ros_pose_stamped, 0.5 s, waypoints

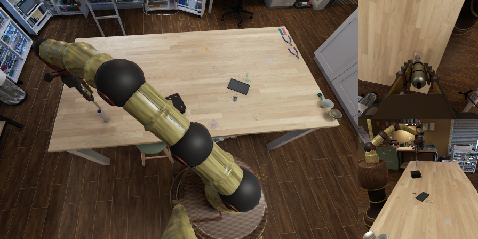R 535 615 287, -1 1 -100, -95 -31 1, 32. Base. Camera 38 196 986, 41 -4 -91, -9 -100 1
pose: {position: {x: 0.5355, y: 0.6153, z: 0.2870}, orientation: {x: 0.809, y: -0.588, z: -0.006, w: 0.001}}
gripper: {position: 0.0317}
base: {forward: 0.0000, left: 0.0000, turn_left: 0.000}

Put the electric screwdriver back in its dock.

pose: {position: {x: 0.5317, y: 0.6320, z: 0.2798}, orientation: {x: 0.809, y: -0.588, z: 0.000, w: -0.013}}
gripper: {position: 0.0000}
base: {forward: 0.0000, left: -0.0003, turn_left: 0.000}
